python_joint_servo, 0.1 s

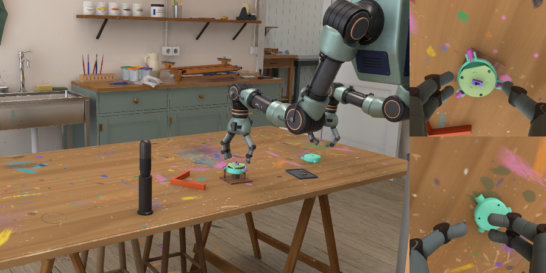R joints 20 3 80 7 -93 -34, 552 -238 70, 11 7 -99, 82 56 13, 26, tips 0 -22 130, 12 21 131, -12 21 130. L joints 21 -2 82 -3 -102 18, 530 227 85, 1 1 -100, -95 -30 -1, 69, tips 0 44 145, 12 -42 146, -12 -42 147. Torso joints 781. Base. Camera -902 1394 553, 80 -57 -21, -57 -82 3
right.servo_j([0.348, 0.044, 1.395, 0.119, -1.630, -0.594])
right.gripper.move(0.026)
right.move_thumb(0.000, -0.022, 0.130)
right.move_index(0.012, 0.021, 0.131)
right.move_middle(-0.012, 0.021, 0.130)
left.servo_j([0.359, -0.035, 1.432, -0.046, -1.780, 0.308])
left.gripper.move(0.069)
left.move_thumb(0.000, 0.044, 0.145)
left.move_index(0.012, -0.042, 0.146)
left.move_middle(-0.012, -0.042, 0.147)
torso.move(0.781)
base.move(0.000, 0.000, 0.000)

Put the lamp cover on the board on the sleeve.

left.servo_j([0.364, -0.034, 1.449, -0.046, -1.804, 0.307])
left.move_index(0.012, -0.043, 0.146)
